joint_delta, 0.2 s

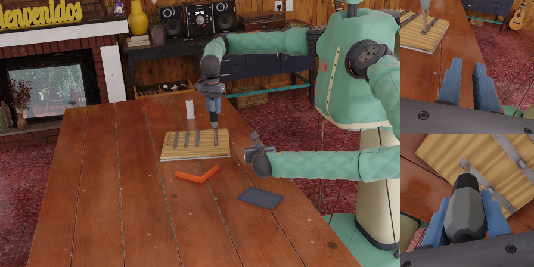R joints 83 48 -84 123 87 -93 30, 630 -147 950, 0 0 -100, 71 -71 0, 34. L joints 50 74 -72 120 -21 52 -99, 547 219 911, -17 -97 -15, -99 17 0, 15. Torso joints 626. Camera 1000 1741 1659, -14 -91 -39, -98 19 -8

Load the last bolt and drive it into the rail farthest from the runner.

R498500499499499503500466
